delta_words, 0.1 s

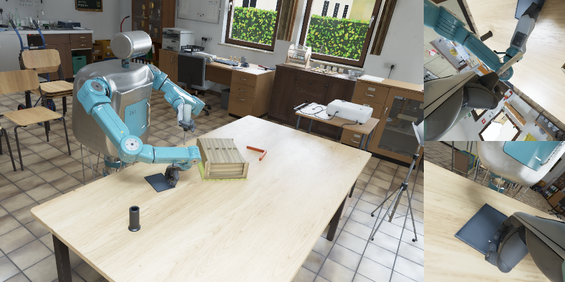R -127 833 1314, -16 97 -19, -57 6 82, 2, tips 17 34 107, 18 60 108, 6 43 74. L -13 541 1367, 91 28 -30, 37 -27 89, 0, tips 36 -63 103, 20 -35 72, 6 -35 70. Base. Camera 841, 4 40 91, 100 -10 0

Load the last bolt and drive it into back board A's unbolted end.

R down 4 tipaway 0 open 1t500500500i500500500m500500500 L up 1 tipaway 0t498497499i502491484m501492484 B500500500
